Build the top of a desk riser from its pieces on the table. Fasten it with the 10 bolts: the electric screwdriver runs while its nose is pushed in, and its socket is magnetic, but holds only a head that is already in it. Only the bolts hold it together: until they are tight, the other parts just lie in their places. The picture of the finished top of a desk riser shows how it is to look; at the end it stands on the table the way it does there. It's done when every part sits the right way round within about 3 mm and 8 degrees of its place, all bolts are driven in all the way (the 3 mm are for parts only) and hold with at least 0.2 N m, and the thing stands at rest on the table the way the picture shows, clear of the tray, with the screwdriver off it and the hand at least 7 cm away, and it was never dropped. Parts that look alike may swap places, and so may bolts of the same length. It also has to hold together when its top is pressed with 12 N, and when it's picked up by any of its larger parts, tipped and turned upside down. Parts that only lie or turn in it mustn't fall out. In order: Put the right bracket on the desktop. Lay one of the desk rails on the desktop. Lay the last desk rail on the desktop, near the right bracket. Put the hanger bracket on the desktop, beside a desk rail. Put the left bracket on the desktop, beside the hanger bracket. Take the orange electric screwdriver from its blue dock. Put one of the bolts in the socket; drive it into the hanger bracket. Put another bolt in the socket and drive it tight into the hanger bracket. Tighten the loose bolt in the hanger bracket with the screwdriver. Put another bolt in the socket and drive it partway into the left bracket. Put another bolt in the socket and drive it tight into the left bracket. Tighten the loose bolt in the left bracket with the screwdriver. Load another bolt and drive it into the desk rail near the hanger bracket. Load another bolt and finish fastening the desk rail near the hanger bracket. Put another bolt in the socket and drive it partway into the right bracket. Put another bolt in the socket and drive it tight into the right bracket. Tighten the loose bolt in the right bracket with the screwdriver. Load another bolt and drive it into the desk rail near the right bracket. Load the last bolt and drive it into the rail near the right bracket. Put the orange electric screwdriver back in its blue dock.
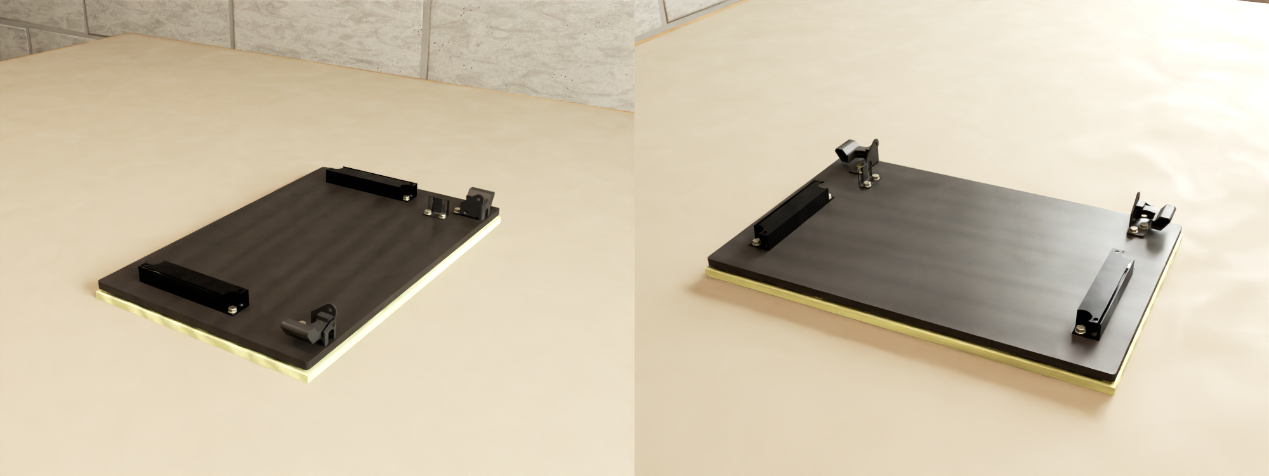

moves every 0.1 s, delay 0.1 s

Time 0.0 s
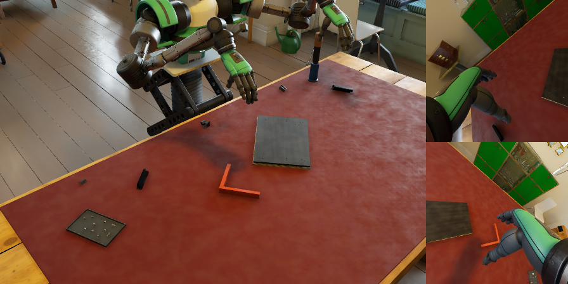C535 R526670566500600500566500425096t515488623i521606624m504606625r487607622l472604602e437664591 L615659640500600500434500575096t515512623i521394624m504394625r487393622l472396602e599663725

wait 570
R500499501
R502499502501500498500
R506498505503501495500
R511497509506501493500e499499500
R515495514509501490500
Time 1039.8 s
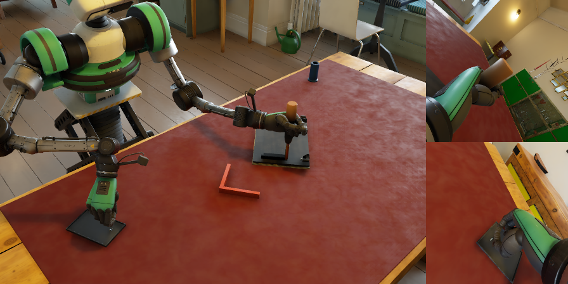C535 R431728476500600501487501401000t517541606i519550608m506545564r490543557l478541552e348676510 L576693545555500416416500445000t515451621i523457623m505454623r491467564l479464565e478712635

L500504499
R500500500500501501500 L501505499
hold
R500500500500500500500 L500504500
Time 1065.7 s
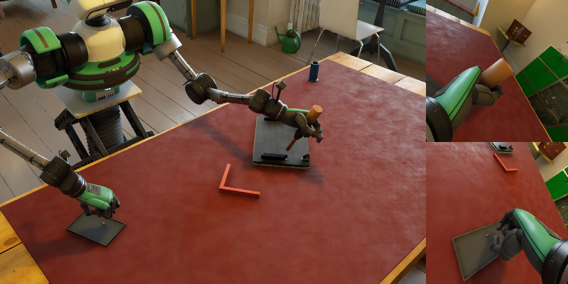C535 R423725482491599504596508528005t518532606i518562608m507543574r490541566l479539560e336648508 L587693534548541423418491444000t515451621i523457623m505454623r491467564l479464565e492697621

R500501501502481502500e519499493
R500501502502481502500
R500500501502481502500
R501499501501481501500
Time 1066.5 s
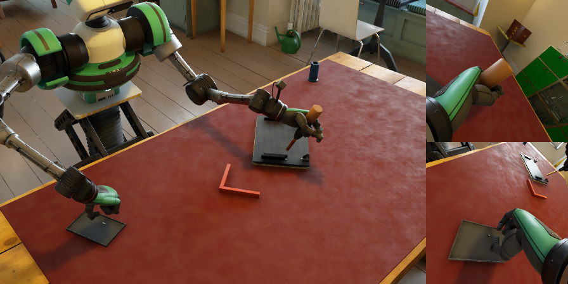C535 R422726482485599501565509576005t518532606i518562608m507543574r490541566l479539560e351650504 L587693535548541423418491444000t515451621i523457623m505454623r491467564l479464565e492697621

R500501501501481502500e522499498
R500501502501481502500
R500500502501481502500
R500500502502481502500
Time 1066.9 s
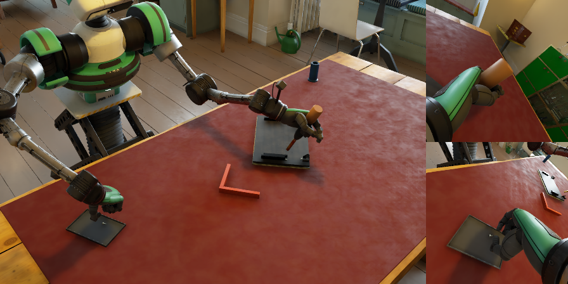C535 R423727483483598498541509591005t518532606i518562608m507543574r490541566l479539560e360650503 L587693534548541423418491444000t515451621i523457623m505454623r491467564l479464565e492697621

R500500501502480502500
R500501501502480501500
R500501501501481501500
R500500502501481502500
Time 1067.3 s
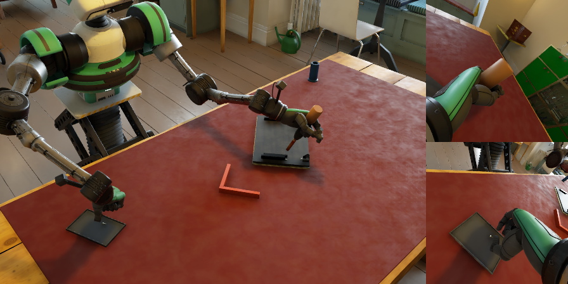C535 R423727483481598496514507599005t518532606i518562608m507543574r490541566l479539560e368652503 L587693534548541423418491444000t515451621i523457623m505454623r491467564l479464565e492697621

R500500502501481502500e518496502
R500501502501481502500
R500500501501481502500
R500501502502480502500
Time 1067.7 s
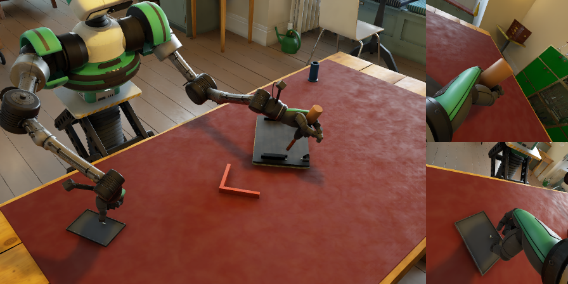C535 R423727483481598492486505599005t518532606i518562608m507543574r490541566l479539560e374651504 L587693534548541423418491444000t515451621i523457623m505454623r491467564l479464565e492697621

R500500501502480502500e513497502
R500500502502481501500
R500500501501482501500
R500499501501484501500
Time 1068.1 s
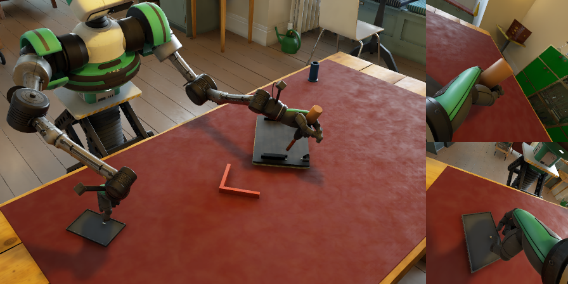C535 R423728484481598490459502591005t518532606i518562608m507543574r490541566l479539560e379651505 L587694534548541423418491444000t515451621i523457623m505454623r491467564l479464565e492698621

R499500501501488501500
R499500501500494501500
hold
hold
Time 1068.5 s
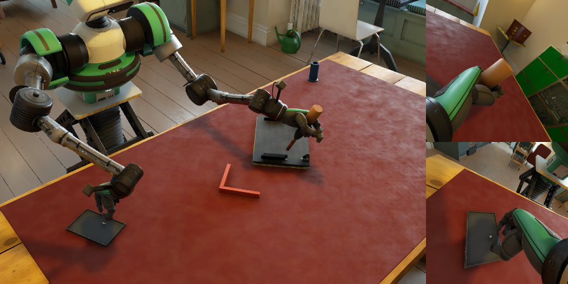C535 R423728484482598487443500582005t518532606i518562608m507543574r490541566l479539560e381650505 L587693534548541423418491444000t515451621i523457623m505454623r491467564l479464565e492698621

hold
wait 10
R499502500
R499509500500502500500
R500516500500503500500
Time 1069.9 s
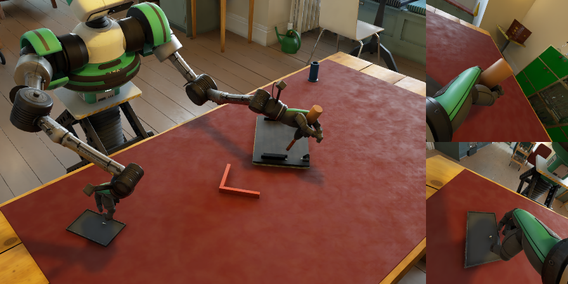C535 R423728484482598487443500582005t518532606i518562608m507543574r490541566l479539560e381651505 L587693534548541423418491444000t515451621i523457623m505454623r491467564l479464565e492698621

R500521500500503500500
R500520500e508509503
R500515501
R500508501
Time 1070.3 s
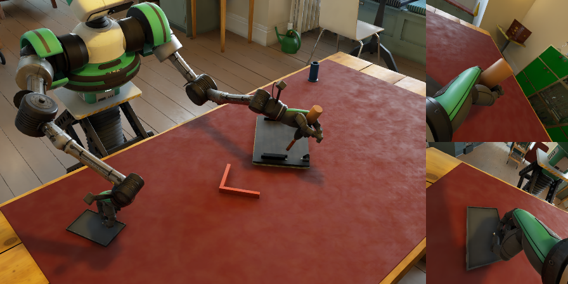C535 R423736484481597488447500585005t518532606i518562608m507543574r490541566l479539560e384655506 L587693534548541423418491444000t515451621i523457623m505454623r491467564l479464565e492698621

hold
hold
hold
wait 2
Rt500499501
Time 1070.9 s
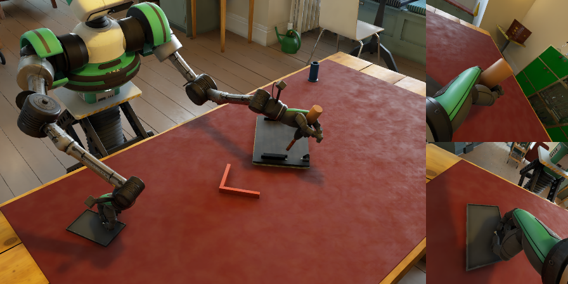C535 R423738484481598488447500584005t518532606i518562608m507543574r490541566l479539560e385656507 L587693534548541423418491444000t515451621i523457623m505454623r491467564l479464565e492698621

Ri500501501
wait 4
Rt500500501i500499500
Rt499504500i500495500
hold
Rt500504500i501495500
Ri500495500
R499501500500501500500i500495500
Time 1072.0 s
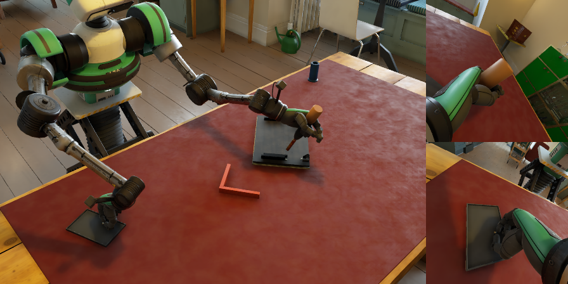C535 R423738484481598488447500584000t517536606i519557608m507543574r490541566l479539560e385656506 L587693535548541423418491444000t515451621i523457623m505454623r491467564l479464565e492698621

Rt500501500i501495500
R499500500500500500500t500502500
Rt500503500i500498500
Rt500504500
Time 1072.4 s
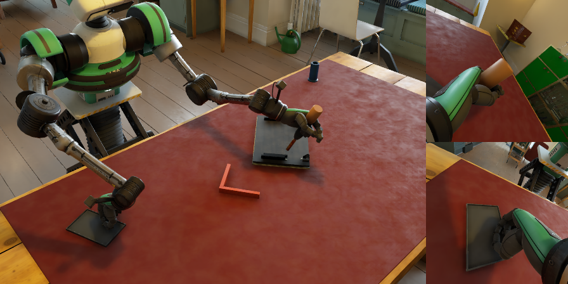C535 R423738484481598488447500585000t518538606i520551608m507543574r490541566l479539560e385656506 L587693535548541423418491444000t515451621i523457623m505454623r491467564l479464565e492698621

Rt500500499i500498499m500500499
Rm500500498r500500498l500501498
Rm500500497
Rm500500497r500500497l500500498
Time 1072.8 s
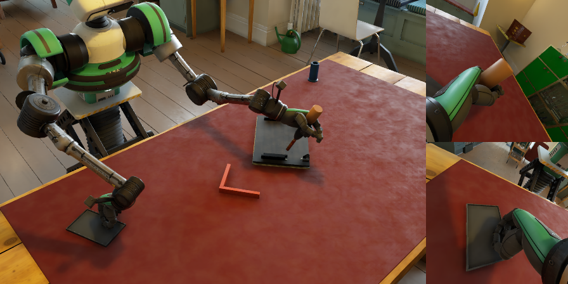C535 R423738484481598488447500585000t518538606i519551608m507543573r490541565l479539559e385656506 L587693534548541423418491444000t515451621i523457623m505454623r491467564l479464565e492698621

R500500500t500501500l500500498
R500496500
R500491500500501500500
R499490500500506500500t500502500
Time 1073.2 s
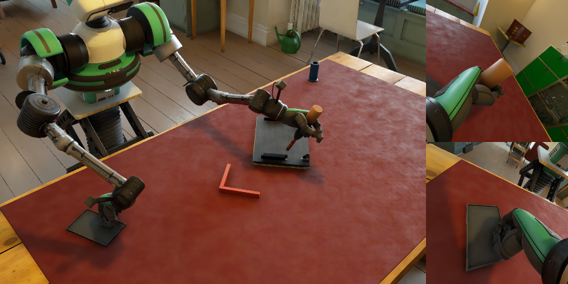C535 R423737484481597488447500585000t518538606i519551608m507543571r490540562l478540556e384656506 L587693534548541423418491444000t515451621i523457623m505454623r491467564l479464565e492698621

R499494500500511500500m500500499
R500497499500515500500
R500499499500517500500
R500499500500518500500
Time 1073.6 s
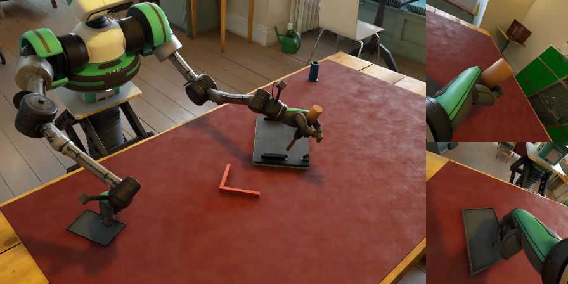C535 R423735484479597491462500592000t518538606i519551608m507543570r490540562l478540556e383656506 L587693534548541423418491444000t515451621i523457623m505454623r491467564l479464565e492698621

R499500500500518500500
R499499499500518499500e493499499
R499499499500518499500
R500498499500518500500
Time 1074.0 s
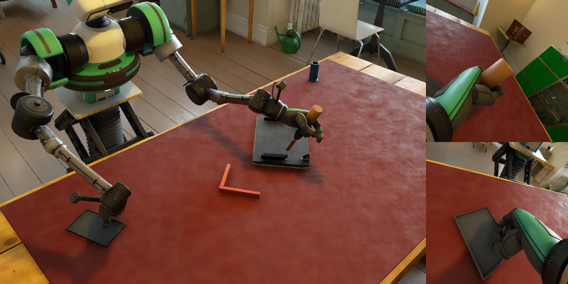C535 R423735483478598497487500599000t518538606i519551608m507543570r490540562l478540556e380657505 L587693534548541423418491444000t515451621i523457623m505454623r491467564l479464565e492697621

R499500500500519500500
R500499499500518500500
R499499499500518500500
R500499499500518499500
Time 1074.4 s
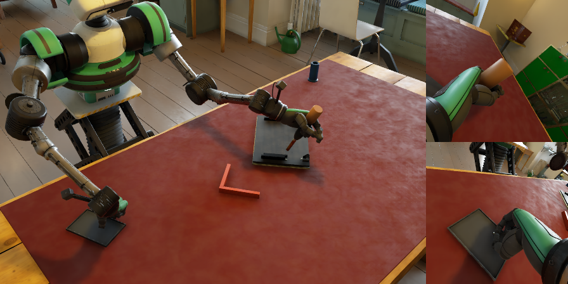C535 R423735483478597503514500599000t518538606i519551608m507543570r490540562l478540556e376657505 L587693534548541423418491444000t515451621i523457623m505454623r491467564l479464565e492697621

R499499500500518499500
R499499500500518500500e484496497
R499499499500518500500
R499499499500518500500
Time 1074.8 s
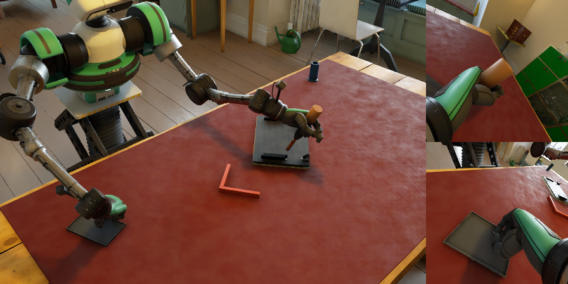C535 R423735483479597509539500592000t518538606i519551608m507543570r490540562l478540556e370657504 L587693534548541423418491444000t515451621i523457623m505454623r491467564l479464565e492697621

R499498499500518499500
R499499500500518499500
R499499500500518500500
R499499500500518500500
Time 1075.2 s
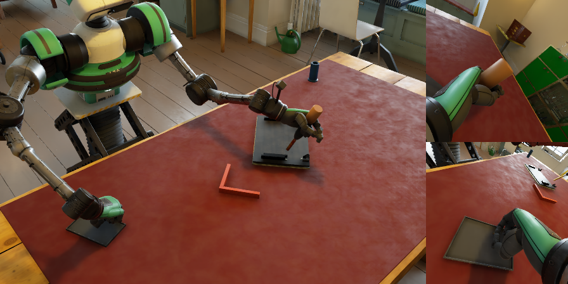C535 R423734483483597514562500579000t518538606i519551608m507543570r490540562l478540556e362656503 L587693534548541423418491444000t515451621i523457623m505454623r491467564l479464565e492698621

R499499500500518499500e480495501
R499499500500519499500
R499499499500519500500
R499500500500518500500
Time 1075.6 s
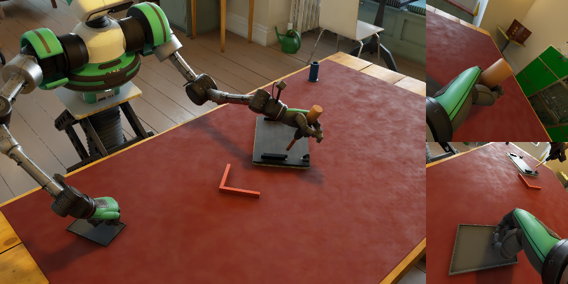C535 R423734483487597518581500559000t518538606i519551608m507543570r490540562l478540556e354654504 L587693534548541423418491444000t515451621i523457623m505454623r491467564l479464565e492698621

R499499500500518500500
R499499500500518500500
R498499499500518499500
R498499500500516499500
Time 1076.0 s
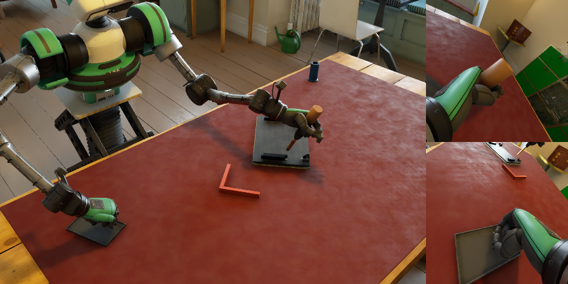C535 R423734483492597521593500536000t518538606i519551608m507543570r490540562l478540556e346654505 L587693534548541423418491444000t515451621i523457623m505454623r491467564l479464565e492698621

R499499500499513500500e488494504
R500499500499508500500
R500499500
hold
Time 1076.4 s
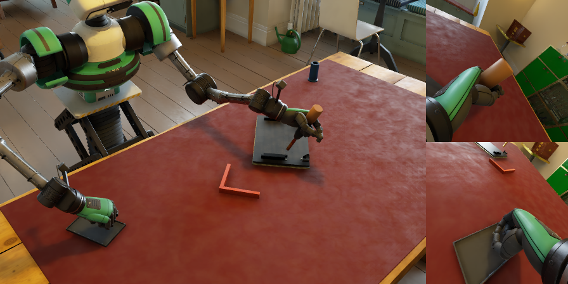C535 R423734483496598522598500521000t518538606i519551608m507543570r490540562l478540556e340652507 L587693534548541422418491444000t515451621i523457623m505454623r491467564l479464565e492697621

R500500500500500500500
hold
hold
R499499501
hold
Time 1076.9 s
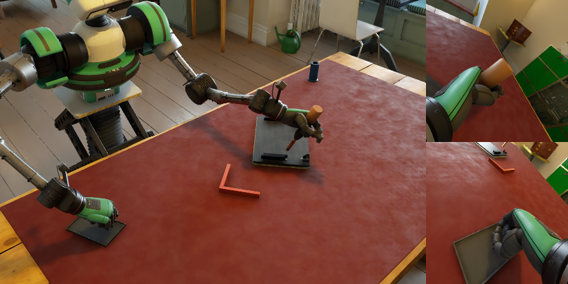C535 R423734483496598522598500521000t518538606i519551608m507543570r490540562l478540556e340652507 L587693534548541423418491444000t515451621i523457623m505454623r491467564l479464565e492697621

hold
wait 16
R501499501501501500500 L497497500500501500500
R506497503503502500500t499501499 L491493499500504500500
R512494505506502499500 L482488498498508500500
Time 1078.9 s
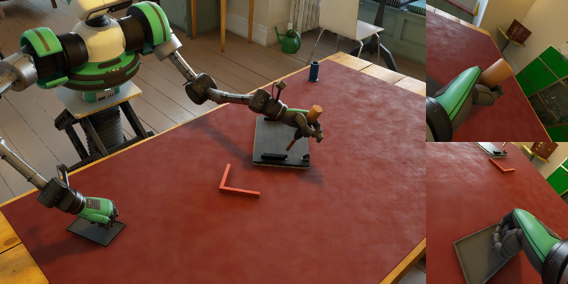C535 R423734483496597522598500520000t518538606i519551608m507543570r490540562l478540556e340652507 L587693534548541422417491444000t515451621i523457623m505454623r491467564l479464565e492697621

R518491508509504499500 L471483496497513500500
R523488511512505499500 L463478494495516500500
R528486514515506499500 L459475493495518501500e499512520
R532485515517507499500 L458475493495519501500
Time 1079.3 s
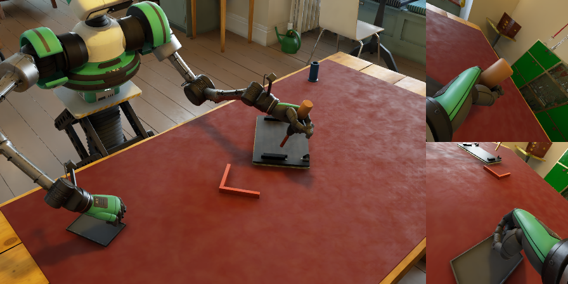C535 R430731487498594534599497515000t517538606i519551608m507543570r490540562l478540556e345653506 L575687532535536414410489459000t515451621i523457623m505454623r491467564l479464565e490701627

R534485516517508498500e517514498 L457476492495520500500
R534484516517508498500e515518500 L457474491494520500500
R532486516517508498500t501501500e515520501 L457473492494520500500
R532487517518508498500e515520501 L457475492494520500500e507500514
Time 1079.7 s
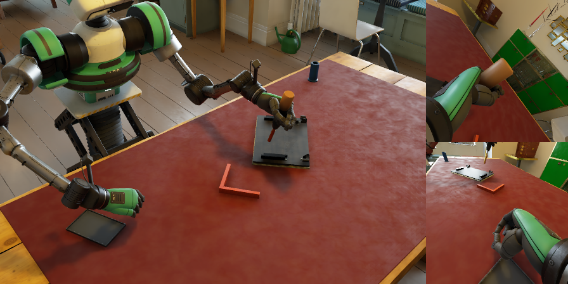C535 R445724494504583556600493503000t517538606i519551608m507543570r490540562l478540556e352658505 L557676528511528405402487485000t515451621i523457623m505454623r491467564l479464565e490704633

R532488517517508498500e514521502 L458474491494520500500
R532490517517508499500t500502499e515522504 L458476491495520500500
R532490517517508499500e516523505 L458473491494520500500
R532492517517508498500e517524507 L458473492494520500500
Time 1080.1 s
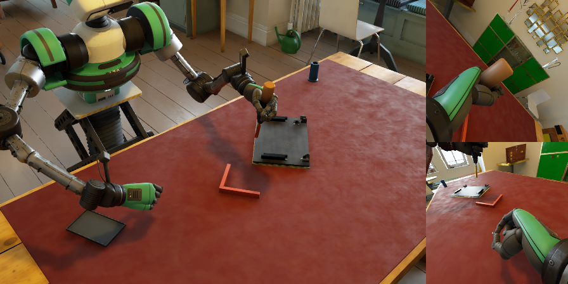C535 R458718501513566574599492490000t517538606i519551608m507543570r490540562l478540556e358667506 L539666524484520403402487513000t515451621i523457623m505454623r491467564l479464565e492704637

R533494517517508498500e517525508 L457474491494520500500
R533493517517508498500e517525510 L457473491494520500500
R532496518517508498500e517527512 L457474490495520500500
R532496517517508498500e517527514 L458472490494519499500
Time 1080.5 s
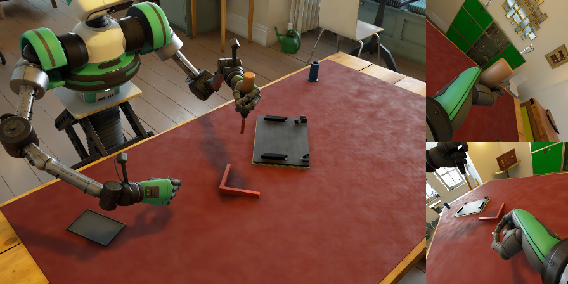C535 R473715509523546586597494477000t517538606i519551608m507543570r490540562l478540556e366677509 L520656521458511410409489541000t515451621i523457623m505454623r491467564l479464565e495701637

R532498518517508498500e518527516 L458474490494519500500
R532498518518508498500e519527519 L458474490494519500500
R532498519517508499500 L459474490494519500500
R531499518517507499500e519521520 L463477491495517499500
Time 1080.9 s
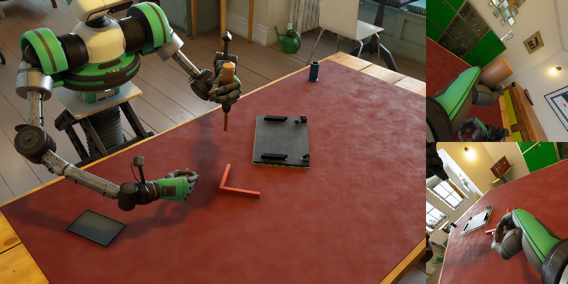C535 R487713516533522592594499466000t517538606i519551608m507543570r490540562l478540556e374688516 L501645517436504424424494564000t515451621i523457623m505454623r491467564l479464565e496698632

R528498516515507499500 L472483493497513499500
R523500514512506499500 L482489496498508500500
R517498510508505499500 L492494499499504500500
R510499507506503499500
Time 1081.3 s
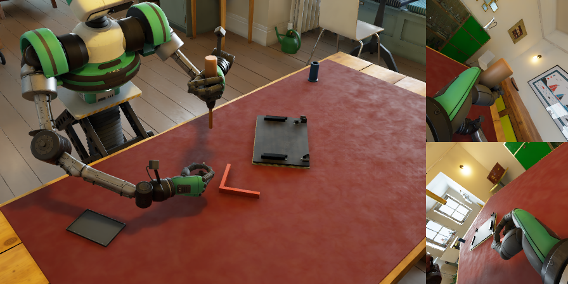C535 R499711523542502591591506458000t517538606i519551608m507543570r490540562l478540556e381695523 L489638514422500437437498578000t515451621i523457623m505454623r491467564l479464565e496696625

R504499503 L500498501
hold
R500499500 L499499500500500499500
L499499500
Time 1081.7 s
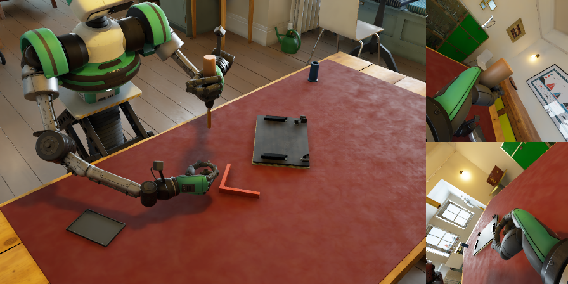C535 R502711524544497590589508456000t517538606i519551608m507543570r490540562l478540556e383696525 L488637514422500438438499578000t515451621i523457623m505454623r491467564l479464565e496695625

hold
hold
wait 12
Rt501502499
hold
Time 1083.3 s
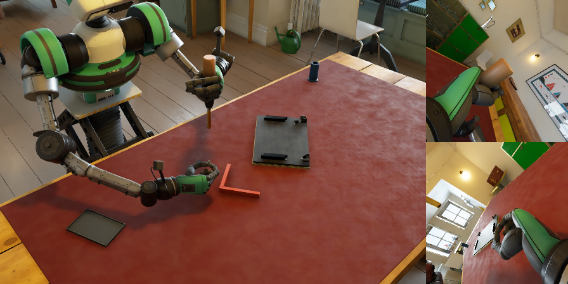C535 R502711524544497590589508456000t517538606i519551608m507543570r490540562l478540556e383696525 L488637514422500438438499578000t515451621i523457623m505454623r491467564l479464565e496696625

hold
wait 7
Rt500502499
hold
hold
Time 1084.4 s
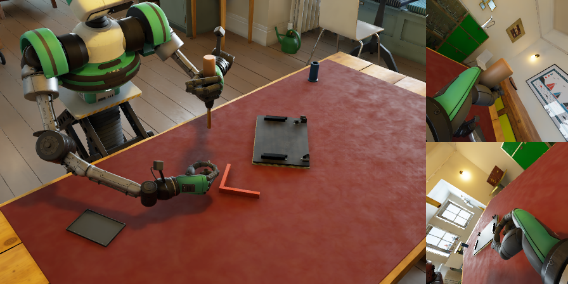C535 R502711524544497590589508456000t518538606i519551608m507543570r490540562l478540556e383696525 L488637514422500438438499578000t515451621i523457623m505454623r491467564l479464565e496696625

hold
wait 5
Ri500499500 L501504500501497499500
L502512499501494499500
L503523497501489499500
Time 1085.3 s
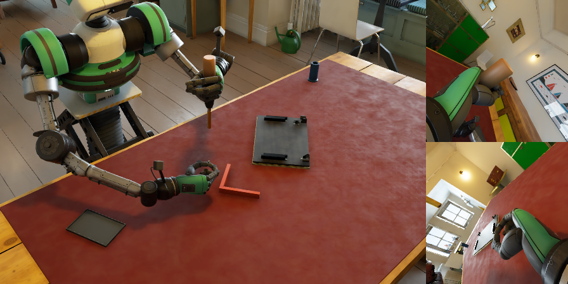C535 R502711524544497590589508456000t518538606i519551608m507543570r490540562l478540556e383696525 L488638514422500437437499578000t515451621i523457623m505454623r491467564l479464565e496696625

L504530496500485499500
L504534495500482500500
L504535495500482500500
L503533496500485500500
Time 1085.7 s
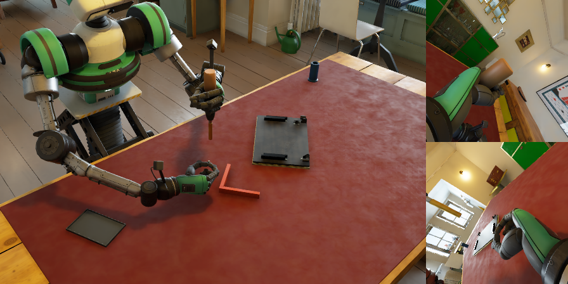C535 R502711524544497590589508456000t517538606i519551608m507543570r490540562l478540556e383696525 L491650512436500423423499564000t515451621i523457623m505454623r491467564l479464565e489704630

L502532497501488500500
L501526498501493500500
L500520499
L499511499
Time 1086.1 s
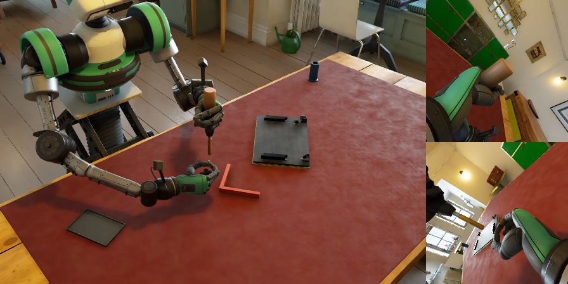C535 R502711524544497590590508456000t517538606i519551608m507543570r490540562l478540556e383696525 L493663510450500413413498550000t515451621i523457623m505454623r491467564l479464565e478712632

hold
hold
L500499501
R500499501
hold
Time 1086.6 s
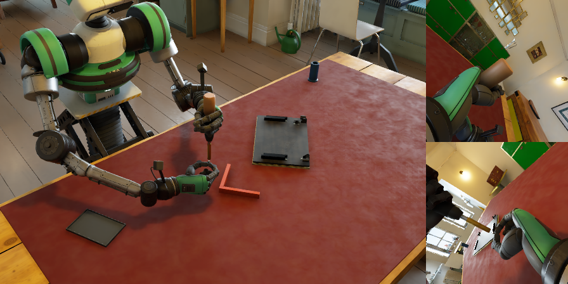C535 R502711524544497590589508456000t517538606i519551608m507543570r490540562l478540556e383696525 L493666510451500413413498549000t515451621i523457623m505454623r491467564l479464565e477712633

hold
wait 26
R499498500500503500500
R499497500500508500500
R499496500500510500500
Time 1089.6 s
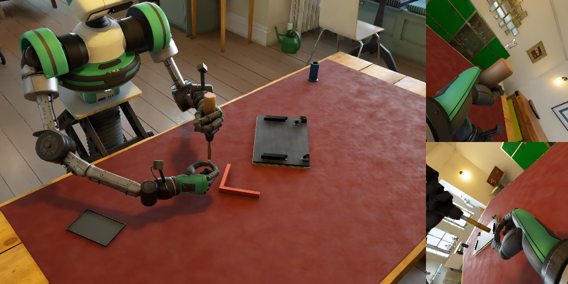C535 R502711525546497589589508455000t517538606i519551608m507543570r490540562l478540556e382696525 L493666510451500413413498549000t515451621i523457623m505454623r491467564l479464565e477712633

R498496501500511500500
R499497501500508500500
R500498501
R500498500
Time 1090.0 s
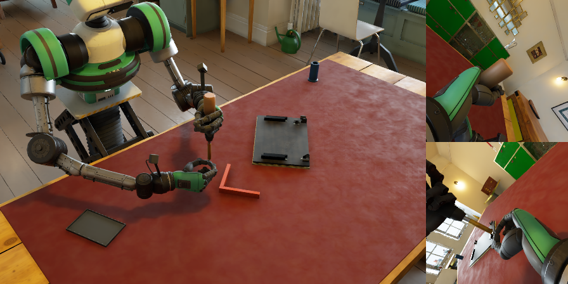C535 R502710524557497582582508443000t517538606i519551608m507543570r490540562l478540556e375699525 L493666510451500413413498549000t515451621i523457623m505454623r491467564l479464565e477712633

R500498500
hold
hold
R500499500
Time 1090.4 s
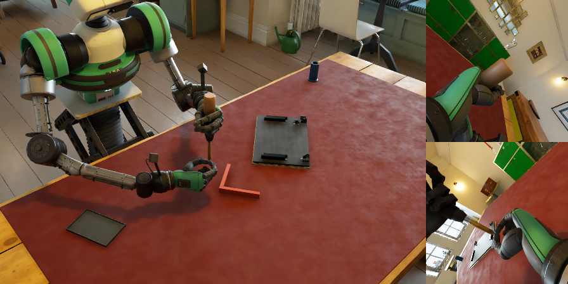C535 R502709524558497582581508442000t517538606i519551608m507543570r490540562l478540556e375699525 L493666510451500413413498549000t515451621i523457623m505454623r491467564l479464565e477712633

R500498500
hold
R499498500i500498499
hold
